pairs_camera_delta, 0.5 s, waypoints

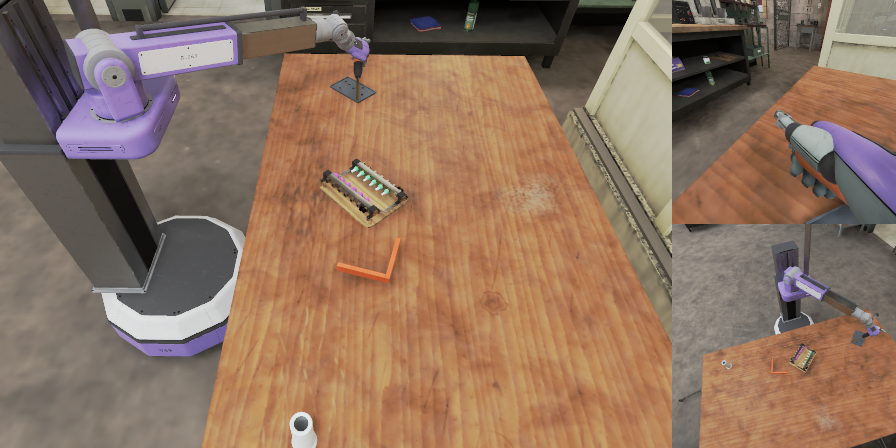R 71 -629 1671, -18 16 97, 98 0 18, 0, tips 66 95 79, 21 36 73, 5 34 73, -11 33 72, -28 38 74. Base. Camera 1655, 0 -66 -75

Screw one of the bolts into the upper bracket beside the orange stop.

position x=+0 y=-7 z=-4 rotation rx=-0.1 ry=-0.9 rz=+0.6 thumb thumb_x=-1 thumb_y=+2 thumb_z=+1 index index_x=+0 index_y=+0 index_z=-6 middle middle_x=+0 middle_y=+1 middle_z=-6 ring ring_x=+0 ring_y=+0 ring_z=-5 little little_x=+0 little_y=-1 little_z=-2 | base forward=+0 left=+0 turn_left=+0.0
